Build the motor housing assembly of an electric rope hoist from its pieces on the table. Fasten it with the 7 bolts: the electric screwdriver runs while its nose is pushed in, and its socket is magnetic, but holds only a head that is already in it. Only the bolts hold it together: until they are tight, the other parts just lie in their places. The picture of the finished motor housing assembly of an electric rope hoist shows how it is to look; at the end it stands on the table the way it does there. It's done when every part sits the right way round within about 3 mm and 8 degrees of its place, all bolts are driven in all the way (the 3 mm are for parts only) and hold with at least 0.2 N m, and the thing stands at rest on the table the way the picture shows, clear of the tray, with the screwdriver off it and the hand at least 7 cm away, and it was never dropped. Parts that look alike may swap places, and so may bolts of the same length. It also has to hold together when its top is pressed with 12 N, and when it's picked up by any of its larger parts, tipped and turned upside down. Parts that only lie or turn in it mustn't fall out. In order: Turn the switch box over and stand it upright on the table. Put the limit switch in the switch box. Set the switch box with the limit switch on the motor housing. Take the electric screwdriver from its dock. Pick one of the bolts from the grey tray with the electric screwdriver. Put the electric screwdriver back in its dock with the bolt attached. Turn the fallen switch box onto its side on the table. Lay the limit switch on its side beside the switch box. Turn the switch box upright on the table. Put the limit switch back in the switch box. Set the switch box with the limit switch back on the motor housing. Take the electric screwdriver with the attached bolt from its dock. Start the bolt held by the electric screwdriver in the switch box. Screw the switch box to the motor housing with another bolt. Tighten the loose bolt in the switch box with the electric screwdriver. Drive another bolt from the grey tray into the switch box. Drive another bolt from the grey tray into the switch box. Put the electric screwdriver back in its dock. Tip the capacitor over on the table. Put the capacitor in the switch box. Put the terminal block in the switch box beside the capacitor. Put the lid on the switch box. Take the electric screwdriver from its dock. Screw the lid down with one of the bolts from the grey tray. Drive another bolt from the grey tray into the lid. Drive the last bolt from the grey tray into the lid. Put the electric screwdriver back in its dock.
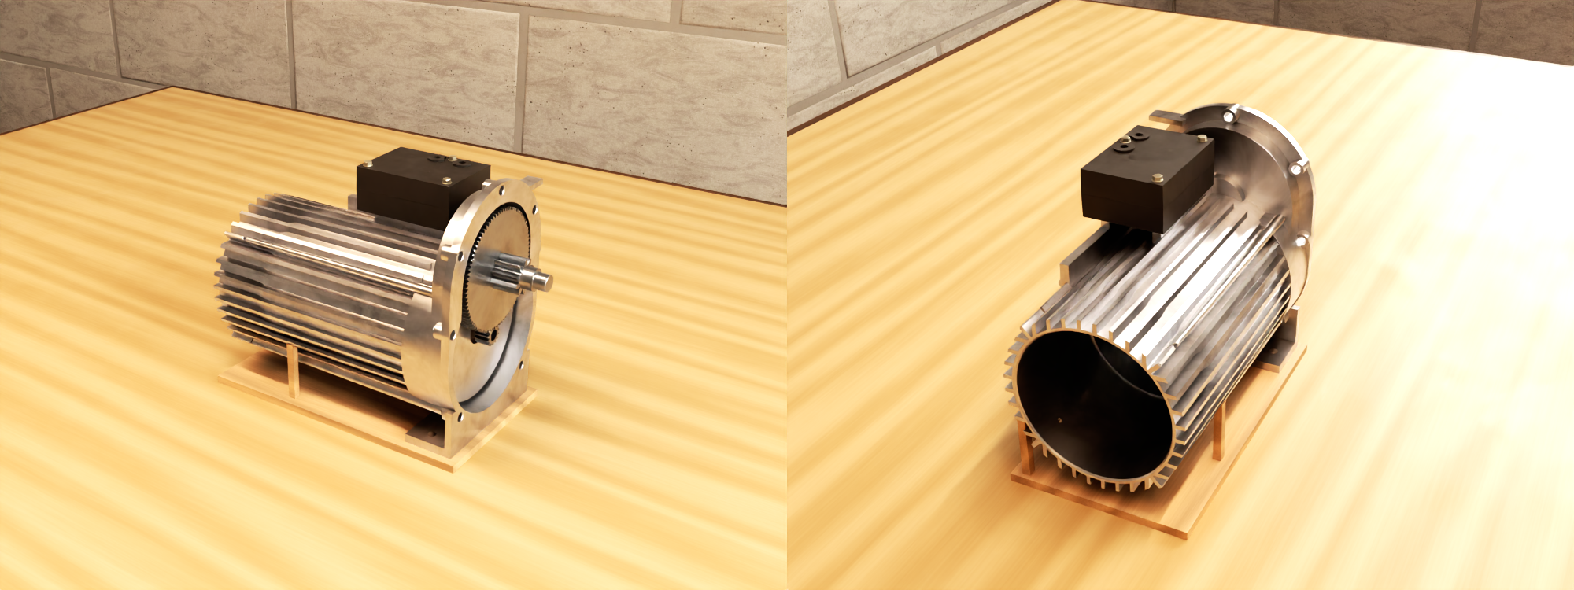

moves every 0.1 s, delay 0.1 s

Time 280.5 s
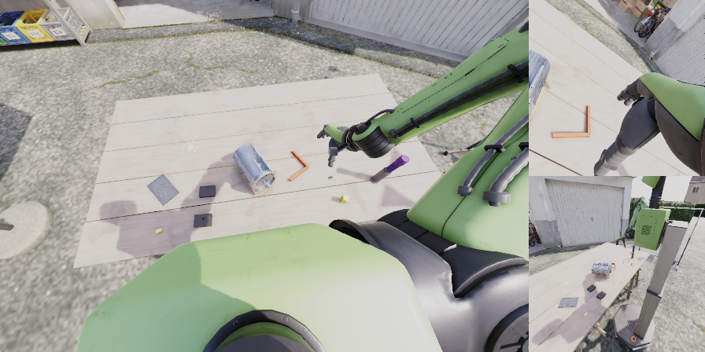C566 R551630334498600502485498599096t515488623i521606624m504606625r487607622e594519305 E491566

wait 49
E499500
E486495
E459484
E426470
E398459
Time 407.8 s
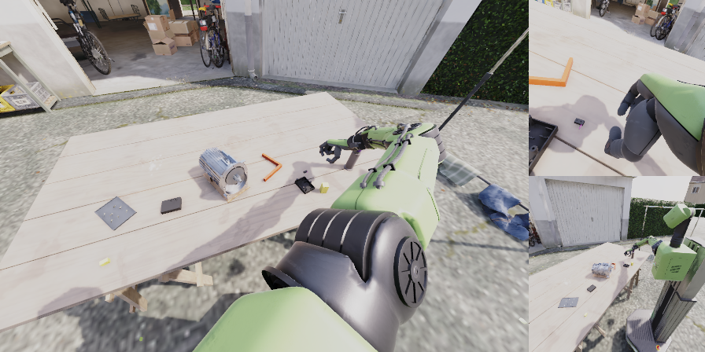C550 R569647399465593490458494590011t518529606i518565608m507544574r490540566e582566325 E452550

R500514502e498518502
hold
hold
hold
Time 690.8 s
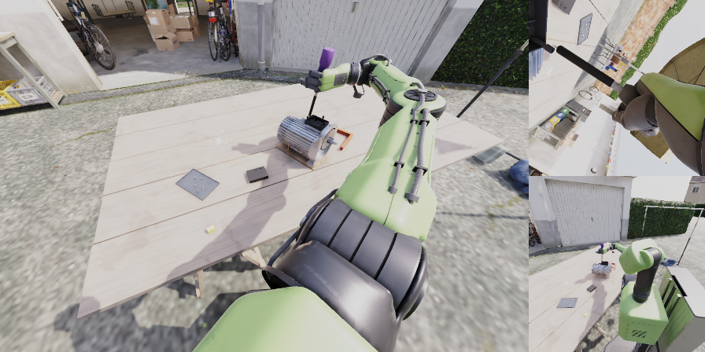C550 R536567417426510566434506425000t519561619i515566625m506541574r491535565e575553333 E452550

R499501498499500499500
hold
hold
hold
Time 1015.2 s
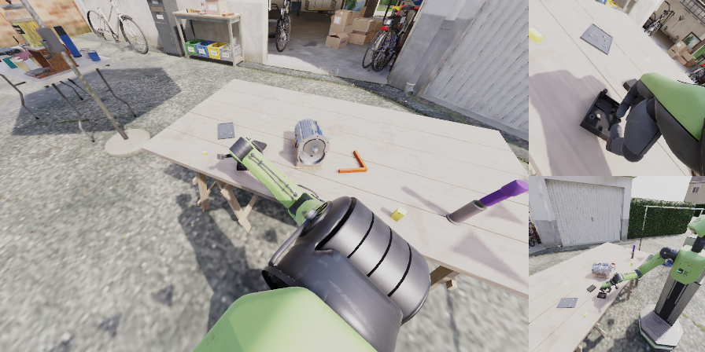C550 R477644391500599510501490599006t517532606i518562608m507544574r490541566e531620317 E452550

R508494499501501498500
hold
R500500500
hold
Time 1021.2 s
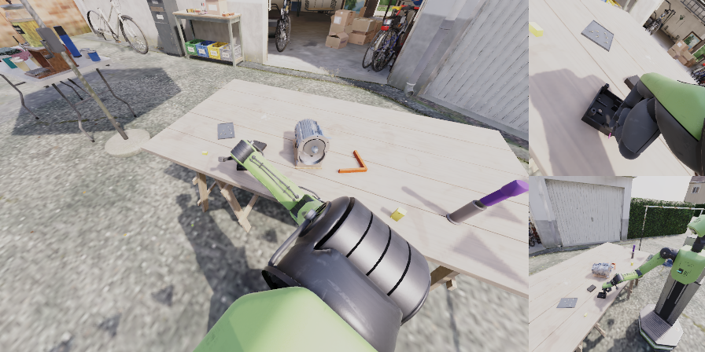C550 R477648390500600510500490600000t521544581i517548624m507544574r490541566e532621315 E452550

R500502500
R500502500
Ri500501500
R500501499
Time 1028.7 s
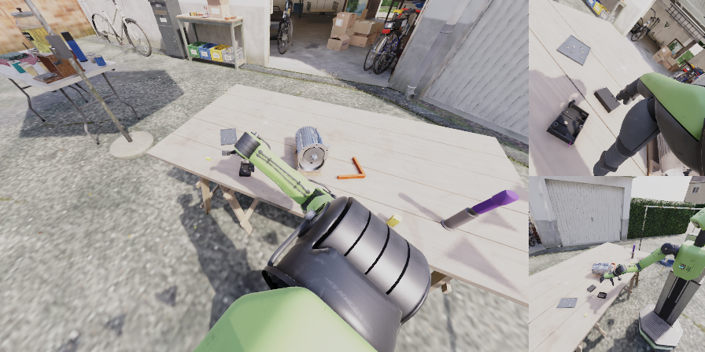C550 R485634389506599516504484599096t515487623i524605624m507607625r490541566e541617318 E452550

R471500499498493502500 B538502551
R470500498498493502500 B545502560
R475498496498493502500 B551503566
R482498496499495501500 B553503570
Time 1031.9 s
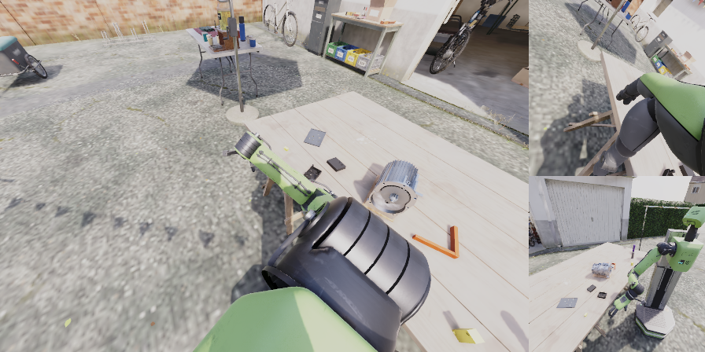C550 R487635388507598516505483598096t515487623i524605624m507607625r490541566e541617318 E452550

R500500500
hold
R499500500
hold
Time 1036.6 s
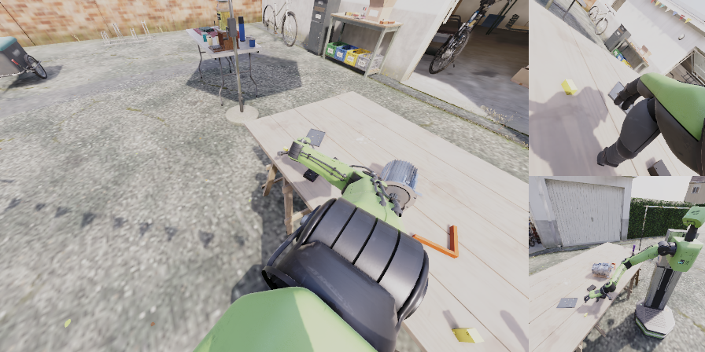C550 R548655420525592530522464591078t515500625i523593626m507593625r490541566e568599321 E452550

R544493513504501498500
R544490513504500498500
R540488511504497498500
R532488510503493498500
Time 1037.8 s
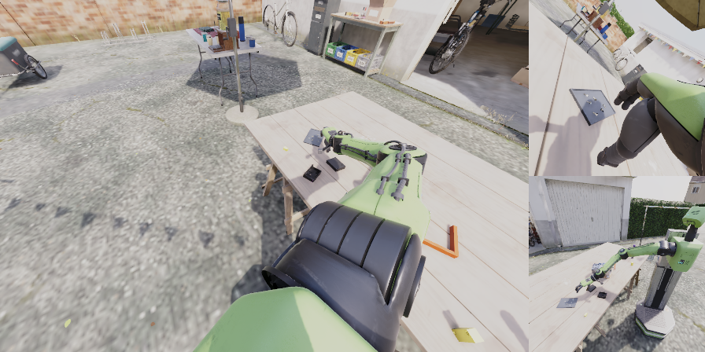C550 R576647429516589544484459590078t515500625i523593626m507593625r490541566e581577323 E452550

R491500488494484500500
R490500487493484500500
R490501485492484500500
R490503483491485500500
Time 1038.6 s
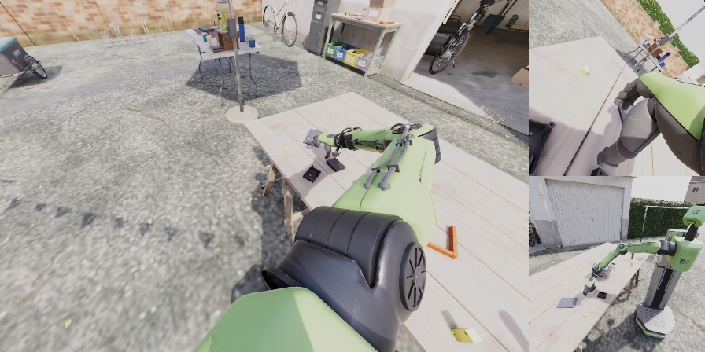C550 R568649415499597525443479579078t515500625i523593626m507593625r490541566e581566326 E452550

R493502476488488501500
R494501475488488500500
R494500477489489500500
R495500481490491500500
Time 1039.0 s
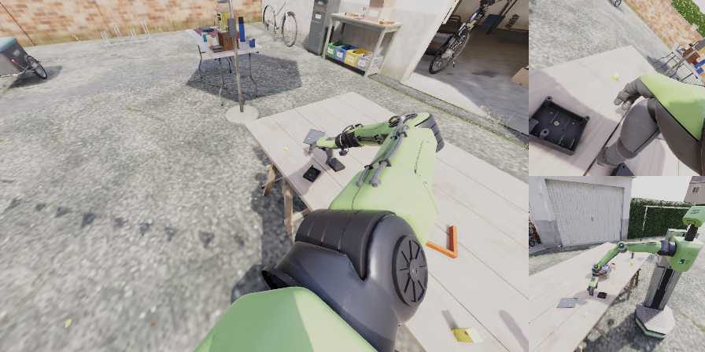C550 R565650403495600507428491569078t515500625i523593626m507593625r490541566e580562329 E452550

R497499487493494500500
hold
hold
hold
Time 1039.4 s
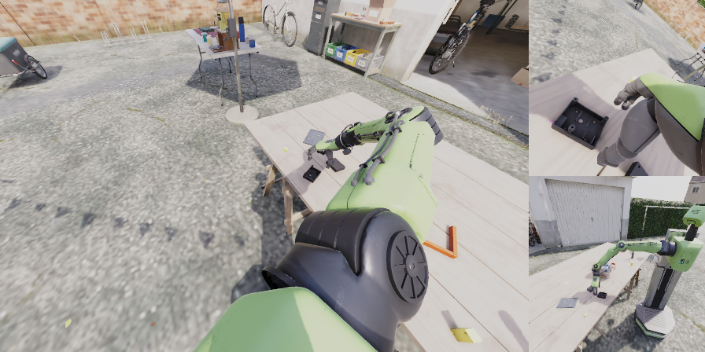C550 R563650397495600497422498563078t515500625i523593626m507593625r490541566e578560330 E452550

hold
hold
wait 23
R499500499
R496501495498498502500
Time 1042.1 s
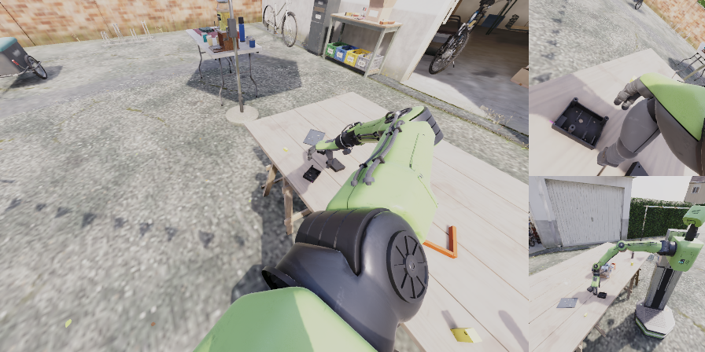C550 R563650397495600497422498563078t515500625i523593626m507593625r490541566e578560330 E452550

R491501489496496503500
R489502487495497503500
R489504488496497503500
R490506489497498502500
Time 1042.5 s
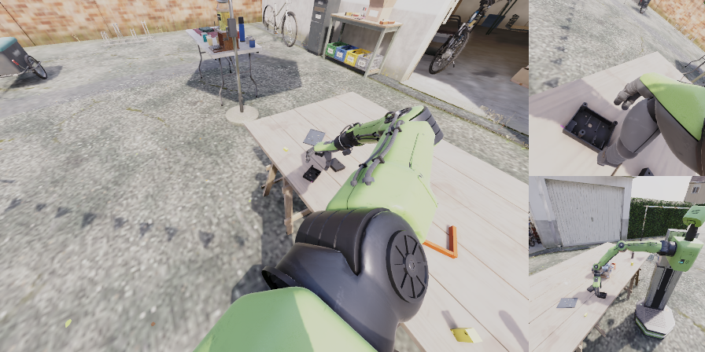C550 R560651393491599492420498560078t515500625i523593626m507593625r490541566e578559330 E452550

R493507492
R495508494501501499500
R496510496502501498500
R497507497
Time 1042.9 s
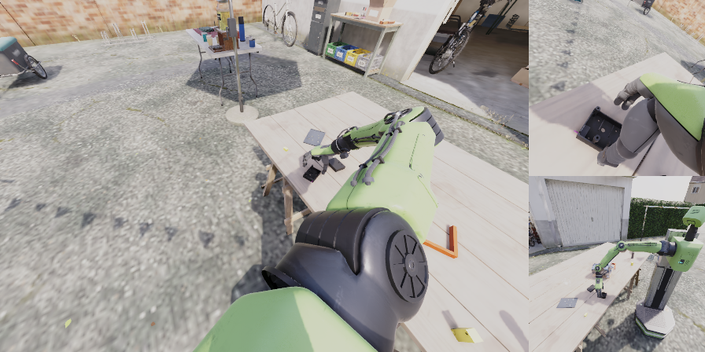C550 R557654390490599489419498559078t515500625i523593626m507593625r490541566e579560330 E452550

hold
R500500500
hold
hold
hold
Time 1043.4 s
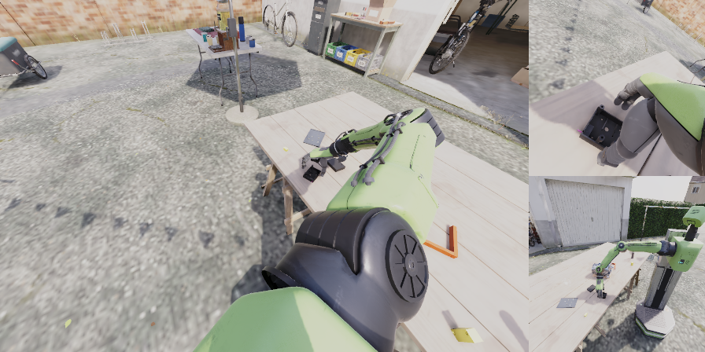C550 R556656389491599490420499559078t515500625i523593626m507593625r490541566e579560330 E452550

hold
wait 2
R500502500501501500500
R501507500503502498500
R501511499505503497500
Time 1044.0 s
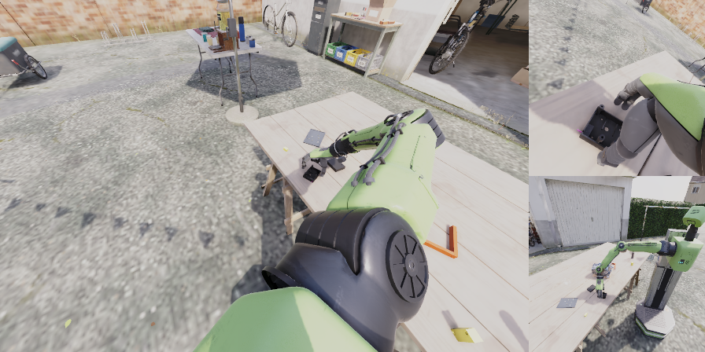C550 R556657389492599492420498560078t515500625i523593626m507593625r490541566e579560329 E452550

R501512499505503497500
R500510499504503498500
R500508500504502498500
R499505500503501499500
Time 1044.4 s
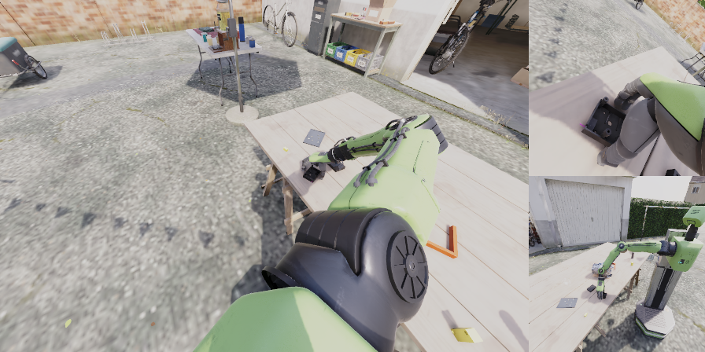C550 R557662389495600499423497564078t515500625i523593626m507593625r490541566e581563327 E452550

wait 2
R500500500
hold
Rt500501500m500498500
Rt500510500i500492500m500495500
Ri500490500m500495500
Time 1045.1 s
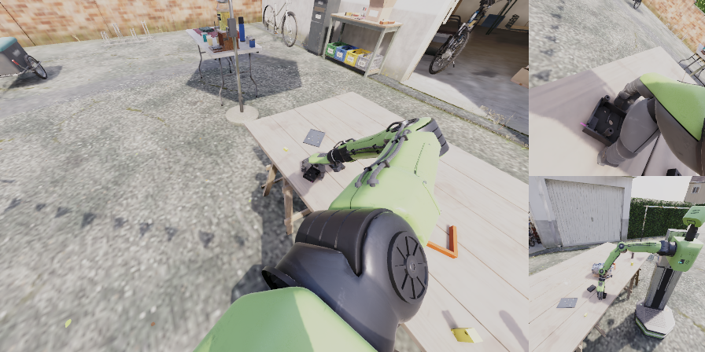C550 R557663389496600501423496564077t515501625i523593626m507592625r490541566e582564327 E452550

Rt500504500m500495500
Rt500503500m500495500
Ri500501500m500499500
Rt500507500i500498500m500498500r500500498
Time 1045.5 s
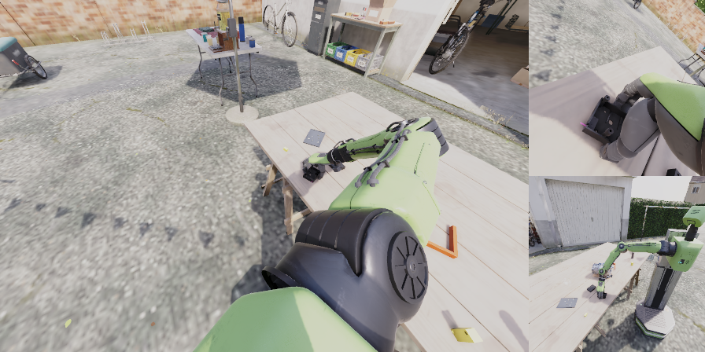C550 R557663389496600501423497564062t515508625i523584626m506585625r490541566e582563327 E452550

Rt500508500i500497500m500497500r500500497
Rt500508500
Rt500498500i500501500m500499500r500500502
hold
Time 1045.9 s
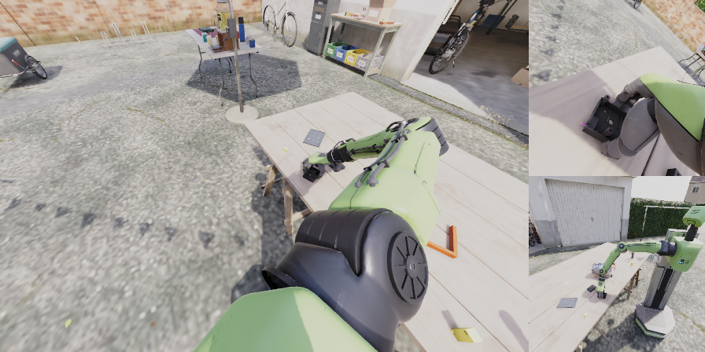C550 R557662389496600501423497564055t515513625i523582626m506583625r490541563e582563327 E452550

Rt500496499i500501499
hold
hold
Rt500506500i500495500m500495500
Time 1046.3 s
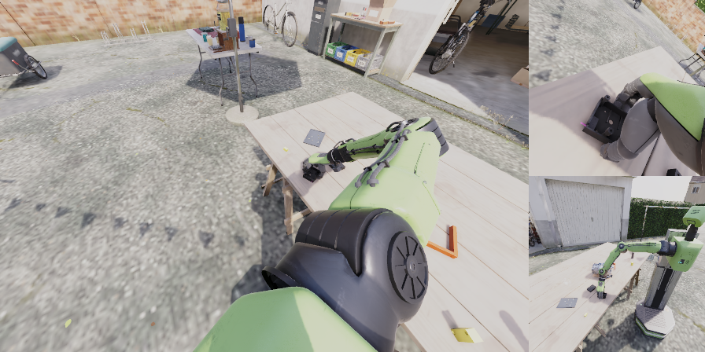C550 R557663389496600501423497564059t515509624i523583625m506583625r490541566e582563327 E452550

hold
Rt500506500i500495500m500495500
Rt500503500i500499500m500499499
Rt500508500i500497500m500497499r500500498
Rt500509500r500500497
Rt500509500i500496500m500496500
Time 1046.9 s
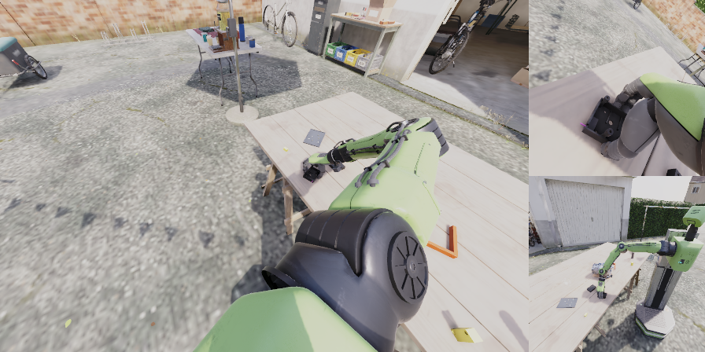C550 R557663389496600501423496564053t515512624i524580625m506580625r490541565e582564327 E452550

Rr500500497
Rr500500497
hold
Rr500501497
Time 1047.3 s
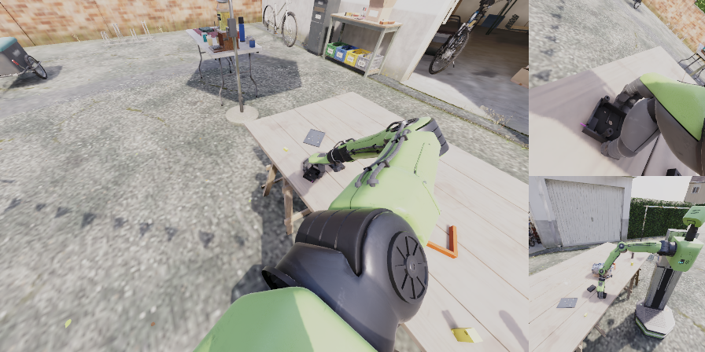C550 R557662389496600501423497564053t515512625i524580625m507580625r490541561e582563327 E452550

hold
Rt501509499r500501497
R500499500499500500500r500501498
R500496500498499501500
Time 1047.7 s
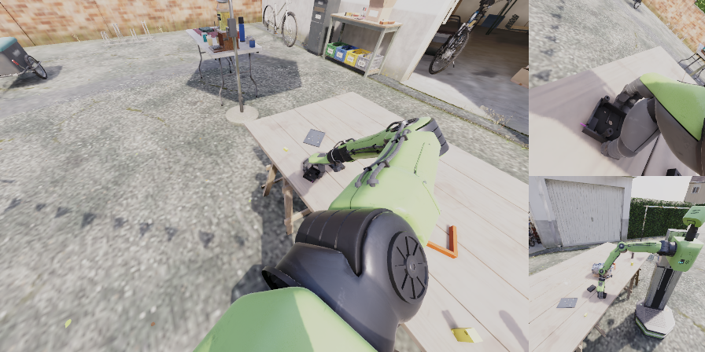C550 R557662389496600500423497564053t515513624i524580625m507580625r490542557e582563327 E452550

R500491501496498502500
R500485501494497503500
R500478502493495505500
R502474502492495506500
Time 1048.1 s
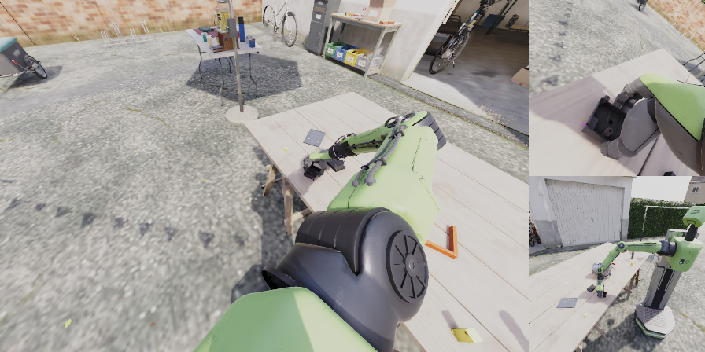C550 R557657389492599493421498561053t515513624i524580625m507580626r490543557e580561328 E452550

R501481501495496504500
hold
hold
hold
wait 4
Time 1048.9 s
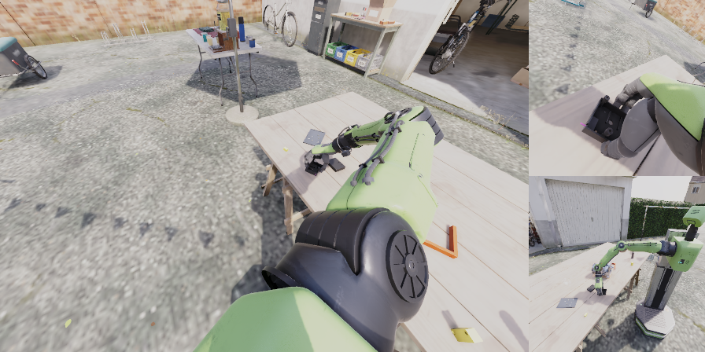C550 R557651390488598487418498557053t515513624i524580625m507580626r490543557e578560330 E452550

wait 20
R500499500
R499494505501499499500
R496486512502498499500
R492477520503497498500
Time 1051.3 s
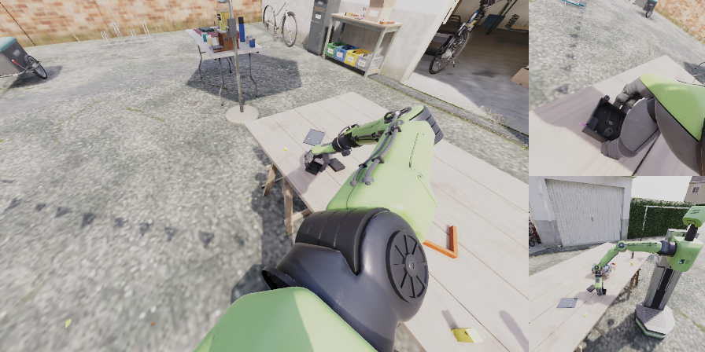C550 R557650390489599487418498557053t515513624i524580625m507580626r490543557e577559331 E452550

R489469526504495497500
R487466527505495497500
R485466526505495497500
R484465525505495497500
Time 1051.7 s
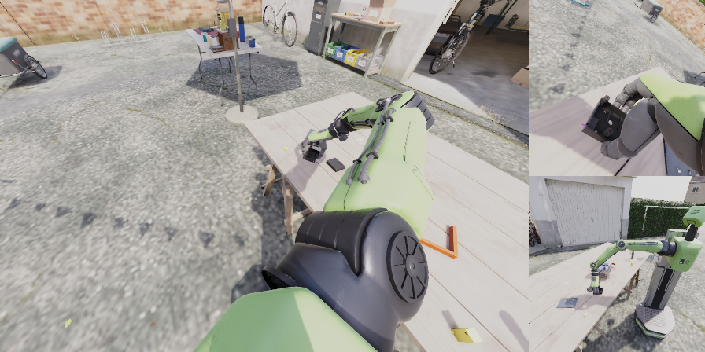C550 R553638401493599492414498551053t515513624i524580625m507580626r490543557e572553335 E452550

R484463524505495497500
R484463522505495497500
R482462521505495497500
R481461519505495498500
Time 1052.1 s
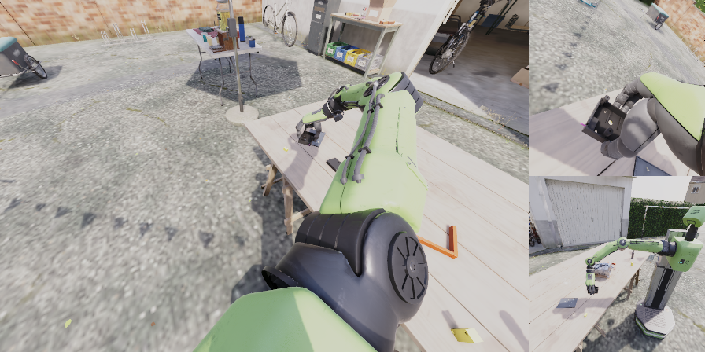C550 R546622412498600499410498544053t515513624i524580625m507580626r490543557e564546340 E452550

R481461517505495498500
R483467513504495498500
R486475509503496498500
R491485506502498499500
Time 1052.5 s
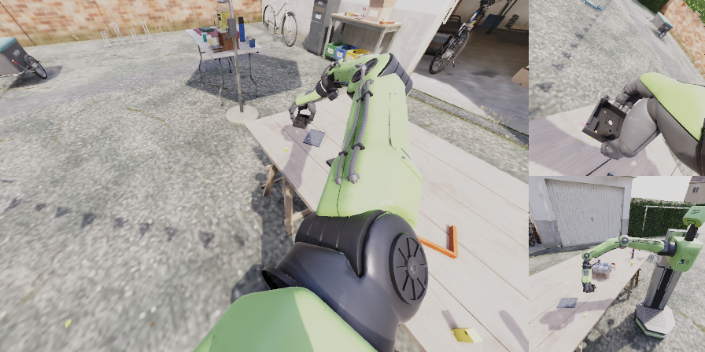C550 R538606420501600506407499537053t515513624i524580625m507580626r490543557e556540343 E452550

hold
hold
hold
hold
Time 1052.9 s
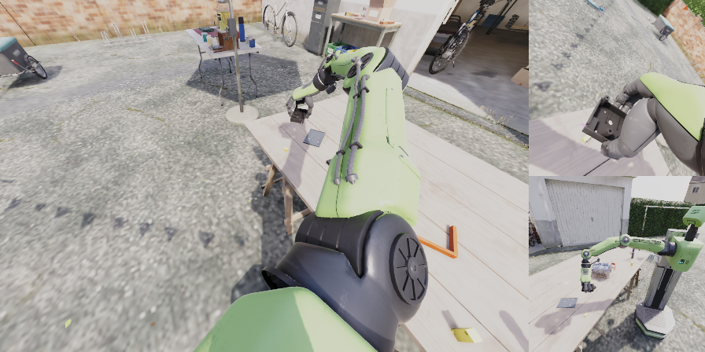C550 R536603421502600508406499535053t515513624i524580625m507580626r490543557e554538343 E452550

B498500498
R506500500500501500500 B490500488
R521500499500502500500 B477501473
R539499495500504501500 B463501457
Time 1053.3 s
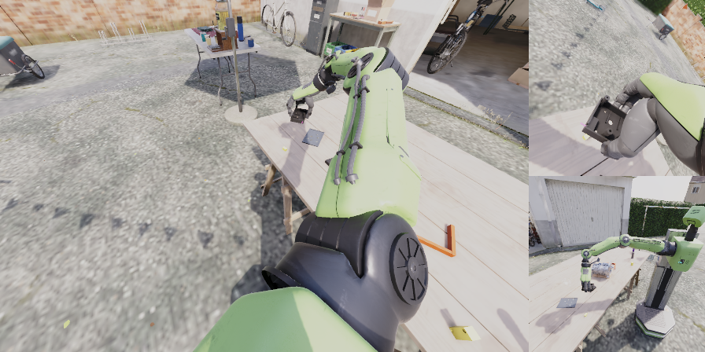C550 R537603421503600508407499536053t515513624i524580625m507580626r490543557e556538343 E452550

R549498492499506502500 B452502445
R545498492500506501500 B445503436
R534498493500504500500 B443503434
R518498495 B444503437
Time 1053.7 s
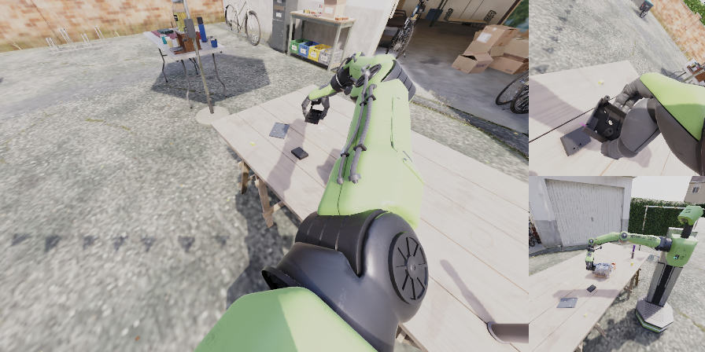C550 R554603420502600507410498543053t515513624i524580625m507580626r490543557e559543341 E452550

R501499499 B450503442
R488500502 B460502453
R473500505500497499500 B472501469
R457500507500495499500 B486501485
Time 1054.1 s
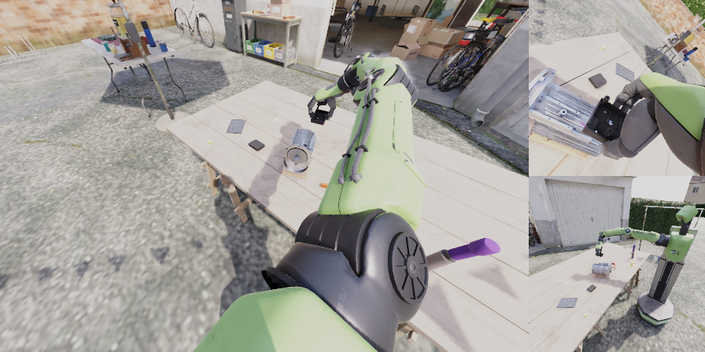C550 R556603420501600507410498544053t515513624i524580625m507580626r490543557e559544342 E452550

R449500507500494499500
R455500505501495499500i499495499
R473500502501497499500
R490499499i499495500
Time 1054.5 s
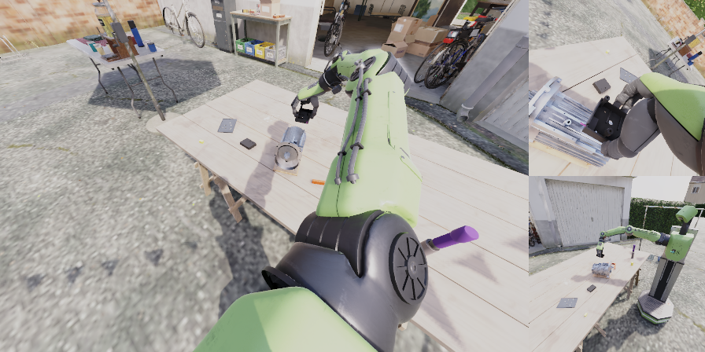C550 R540603421502600508407499537053t515513624i524580625m507580626r490543557e556539343 E452550

hold
R499499499
R497499500500499500500t500508499e500499500
hold
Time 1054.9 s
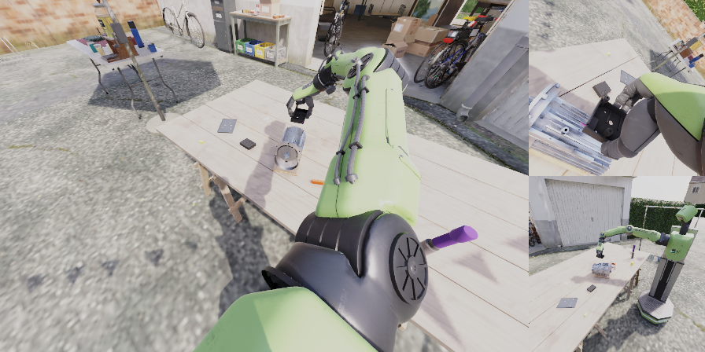C550 R536604421502600508407499536053t515513624i523580626m507580626r490543557e554538343 E452550

hold
R500500500 B500500500
R500501499
hold
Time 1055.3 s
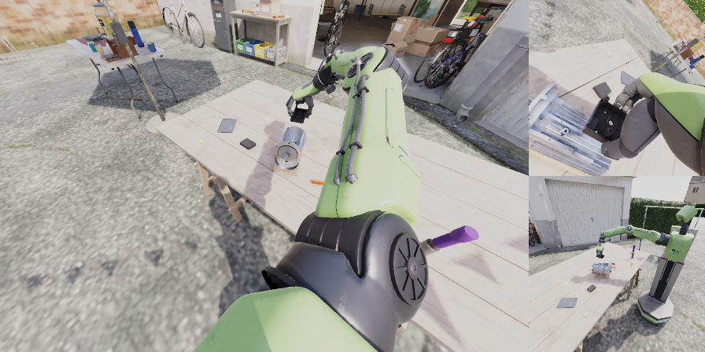C550 R536603421502600508406499535053t515513624i523580626m507580626r490543557e554538343 E452550

R499499500
hold
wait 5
R500503500
R500511500e501512500
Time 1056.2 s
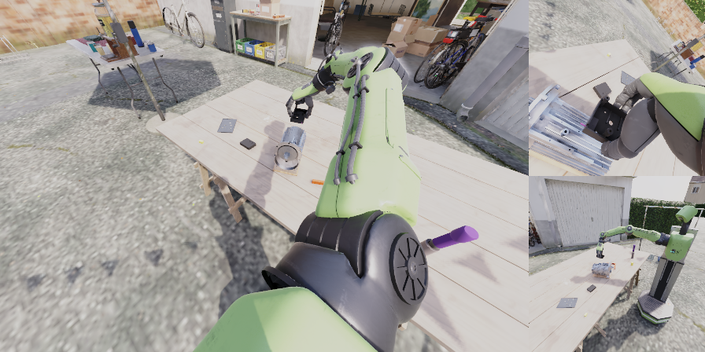C550 R536603421502600508406499535053t515513624i523580626m507580626r490543557e554538343 E452550

R500519500e500521500
R500522500e500525500
R500519501e500522500
R499514500e500517500
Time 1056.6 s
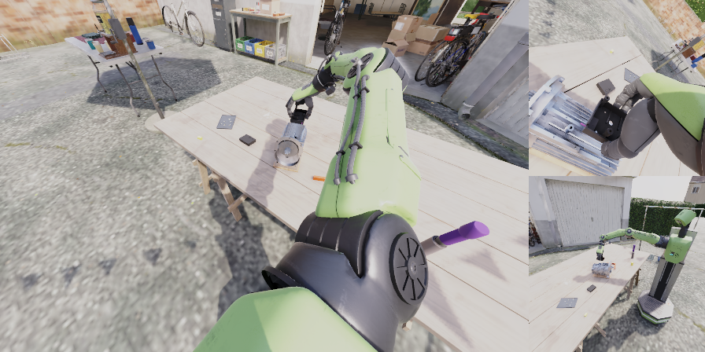C550 R536603421502600508406499535053t515513624i523580626m507580626r490543557e554537343 E452550

hold
hold
hold
hold
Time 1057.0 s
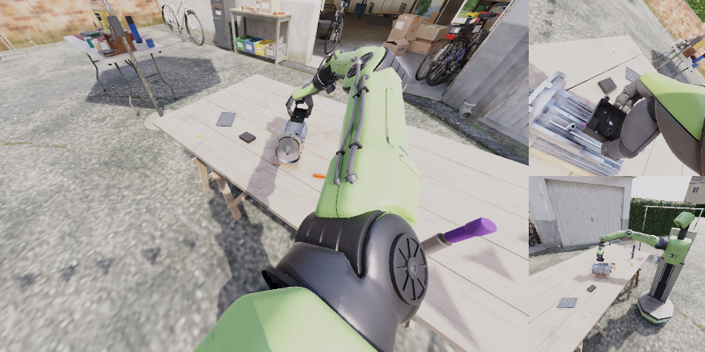C550 R536602421502600508406499535053t515513624i523580626m507580626r490543557e554538343 E452550

hold
hold
hold
hold
hold
R500500500
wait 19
Ri500496499
hold
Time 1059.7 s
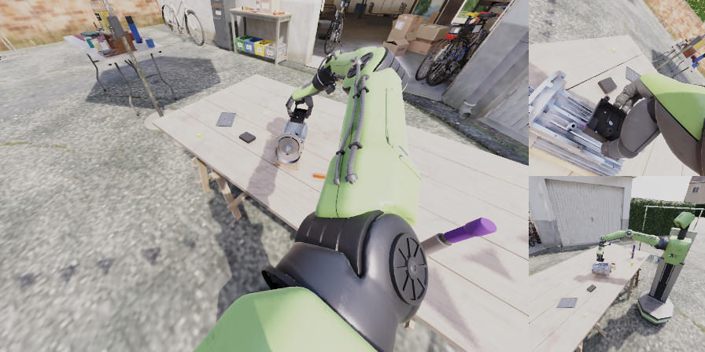C550 R536603421502600508406499535053t515513624i523580626m507580626r490543557e554538343 E452550

hold
Ri500496500
R500501499
R501505498500500501500
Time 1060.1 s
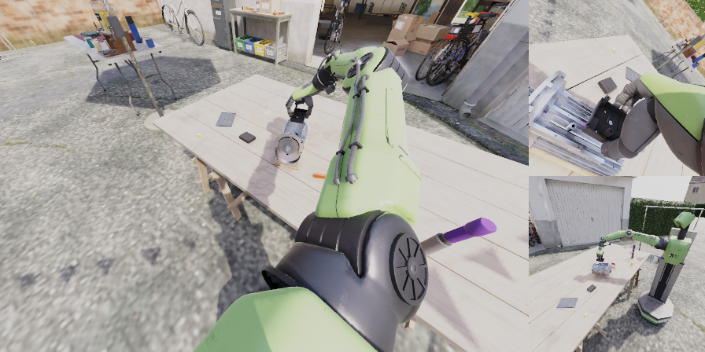C550 R536603421502600508406499535053t515513624i524580625m507580626r490543557e554538343 E452550

R502508496
R502510495499500501500
R502511495
R503511495
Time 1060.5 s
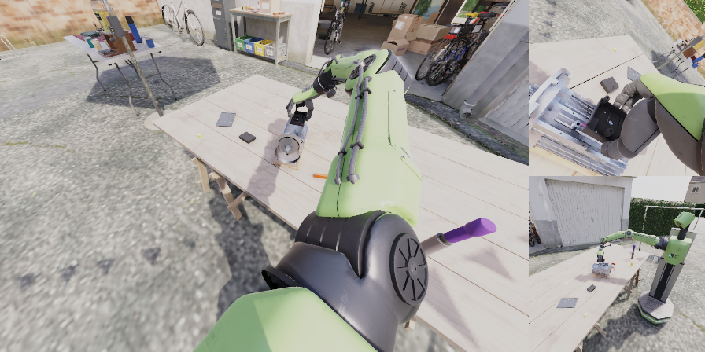C550 R536606420501600508406498535053t515513624i524580625m507580626r490543557e555539343 E452550

R502510495499499500500
R501505497
R500501499500500500500
hold
